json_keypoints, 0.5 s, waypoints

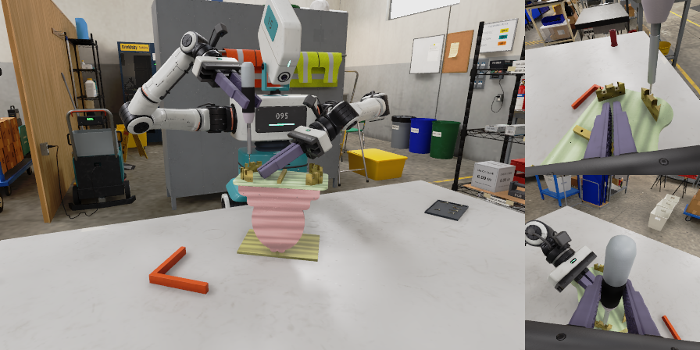R 517 -217 362, 71 42 -56, 50 -86 -1, 32. L 570 -197 195, 8 -87 -49, -100 -9 0, 5. Base. Camera 1328 -427 409, -92 27 -27, 29 96 0
{"right": {"points": [431.2, -268.1, 428.9, 503.5, -194.9, 361.9, 529.7, -239.8, 361.3]}, "left": {"points": [560.5, -93.1, 254.1, 558.0, -198.1, 194.9, 582.4, -195.9, 194.9]}, "base": [0.0, 0.0, 0.000]}

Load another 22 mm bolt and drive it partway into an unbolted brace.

{"right": {"points": [434.2, -271.5, 420.2, 514.6, -212.1, 353.1, 524.7, -229.4, 352.9]}, "left": {"points": [560.6, -93.5, 249.5, 556.3, -198.0, 189.0, 583.4, -195.5, 189.0]}}
